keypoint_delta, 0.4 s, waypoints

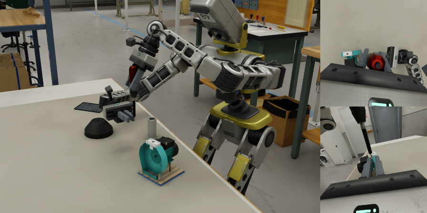R -109 549 1221, 53 -3 -85, -85 0 -53, 10. L -100 408 1199, -44 87 -23, -46 0 89, 30. Base. Camera 724, 0 38 93, 100 -1 0

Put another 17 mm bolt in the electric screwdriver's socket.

R477502536501500500501500500 L560514481514500474486500527 B500500500
